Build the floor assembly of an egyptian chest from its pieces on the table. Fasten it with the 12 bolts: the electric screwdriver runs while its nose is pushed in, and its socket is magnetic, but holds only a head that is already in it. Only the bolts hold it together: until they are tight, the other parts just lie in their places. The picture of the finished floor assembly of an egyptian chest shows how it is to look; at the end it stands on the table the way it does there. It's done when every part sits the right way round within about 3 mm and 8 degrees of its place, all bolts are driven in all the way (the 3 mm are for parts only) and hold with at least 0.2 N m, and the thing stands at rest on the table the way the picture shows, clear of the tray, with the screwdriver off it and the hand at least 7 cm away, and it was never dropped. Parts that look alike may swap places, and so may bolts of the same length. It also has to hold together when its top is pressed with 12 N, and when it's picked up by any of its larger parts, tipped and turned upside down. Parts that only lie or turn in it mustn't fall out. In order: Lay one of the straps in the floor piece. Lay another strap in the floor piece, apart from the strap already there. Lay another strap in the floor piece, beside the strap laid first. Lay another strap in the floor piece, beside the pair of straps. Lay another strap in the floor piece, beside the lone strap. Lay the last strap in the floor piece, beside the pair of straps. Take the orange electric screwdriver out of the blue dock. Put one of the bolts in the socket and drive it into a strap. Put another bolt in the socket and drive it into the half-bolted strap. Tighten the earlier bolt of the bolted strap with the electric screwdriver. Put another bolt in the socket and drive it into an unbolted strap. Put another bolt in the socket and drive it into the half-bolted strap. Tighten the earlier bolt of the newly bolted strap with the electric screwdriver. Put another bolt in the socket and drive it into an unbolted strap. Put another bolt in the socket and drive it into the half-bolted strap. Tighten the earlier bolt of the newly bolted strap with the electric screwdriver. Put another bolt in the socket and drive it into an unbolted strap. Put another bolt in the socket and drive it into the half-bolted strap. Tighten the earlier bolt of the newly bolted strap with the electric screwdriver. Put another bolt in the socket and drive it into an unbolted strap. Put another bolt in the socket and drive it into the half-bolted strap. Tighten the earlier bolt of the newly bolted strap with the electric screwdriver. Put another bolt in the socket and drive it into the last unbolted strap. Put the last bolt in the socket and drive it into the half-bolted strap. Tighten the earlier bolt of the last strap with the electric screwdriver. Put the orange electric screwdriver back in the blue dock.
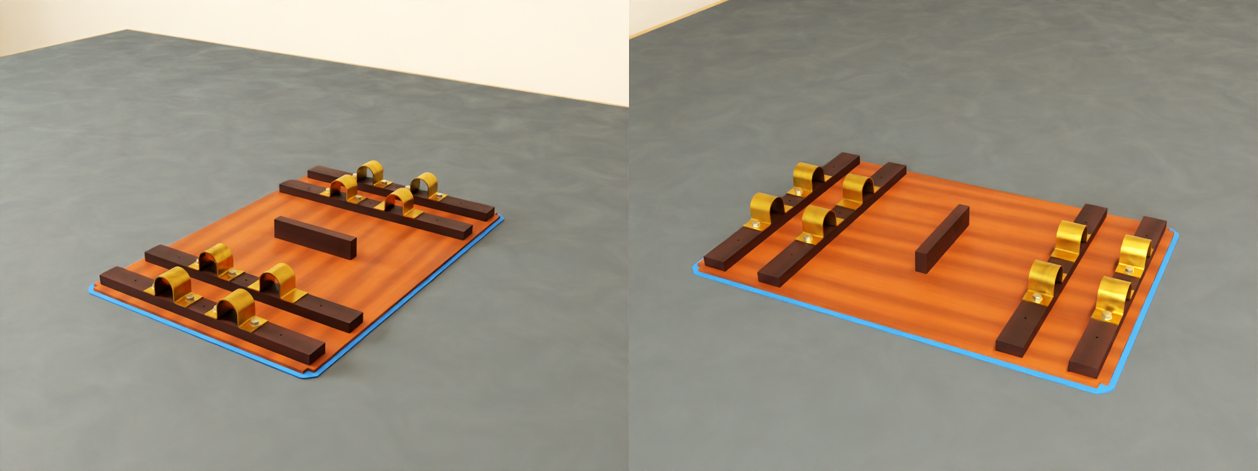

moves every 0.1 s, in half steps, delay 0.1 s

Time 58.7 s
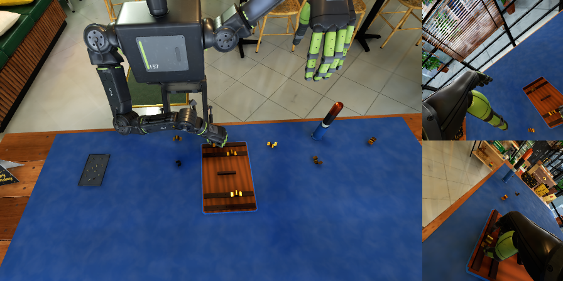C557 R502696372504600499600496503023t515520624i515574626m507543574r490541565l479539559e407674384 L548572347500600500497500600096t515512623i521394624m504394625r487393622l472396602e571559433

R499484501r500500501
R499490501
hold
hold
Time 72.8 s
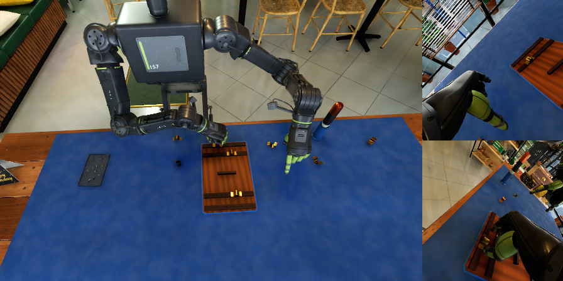C557 R502693372503600499600497503023t515520624i515574626m507543574r490540566l479539559e407672380 L564671339500600500514500599072t515512623i515395624m506456575r490460568l479461562e576653430

R490496498500502500500 L498500504499496501500t500488502i500516502
R480494494500506500500 L500502511499490501500t500488501i500517501
R464492485500514500500 L501508521500480503500t500487501i500513500
R447488476500522500500 L502514531500468506500t500495500
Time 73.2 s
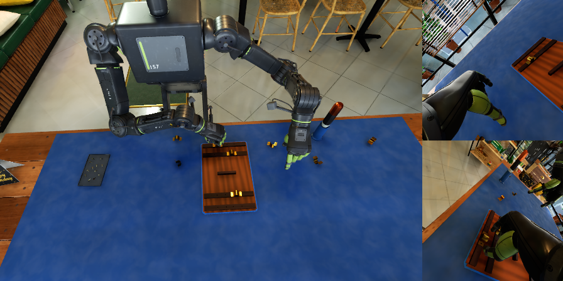C557 R500692371503600499600497500023t515520624i515574626m507543574r490540566l479539559e405672380 L564672340499600500509500600054t515503625i515411625m506456575r490460566l479461560e575654431

R427486467501530501500 L502522542500458508500t500503498i500506500
R416484461501534501500 L504526551498448510500t500504498i500506500
R409482457499536501500 L506528555498444510500t500498499i500506500
R406480457499536501500 L506530558497442508500t500494500i500505500
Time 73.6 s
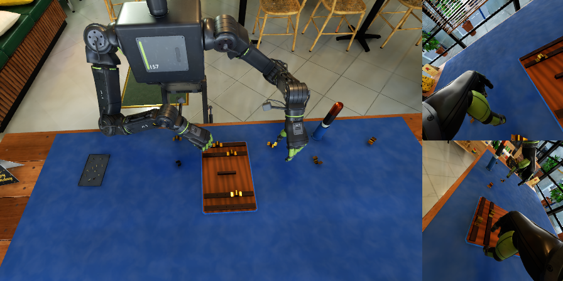C557 R482689362503600499597497474023t515520624i515574626m507543574r490540566l479539559e390673383 L565678351492600497470501596048t515500624i515418625m506456575r490460566l479461560e566664443

R405480455501538501500 L506530558497440508500t500494500i500505500
R406480454501538501500 L506530561496440510500t500494500i500505500
R408482455501536501500 L504532560494442508500t500494500i500505500
R408482458501536501500 L504532557493442507500t500495500i500505500
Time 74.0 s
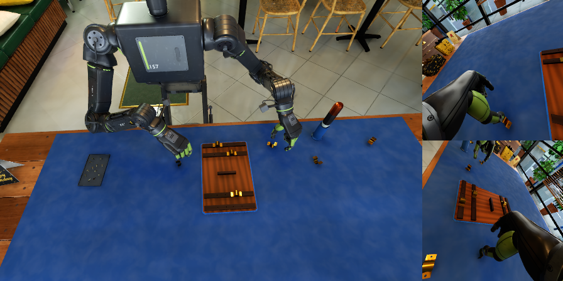C557 R462685352502600499586498448023t516520624i515574626m507543574r490540566l479539559e376672386 L566685363488599488432501574037t515492624i515424625m506456574r490460566l479461560e552673455

R406482457500538503500 L504532554493444507500t500495500i500505500
R406482457500538503500 L502532548494450506500t500495500i500505500
R408482455501536501500 L500530538494462503500t500495500i500504500
R406480454501536501500 L501526527496472501500t500495500i500505500
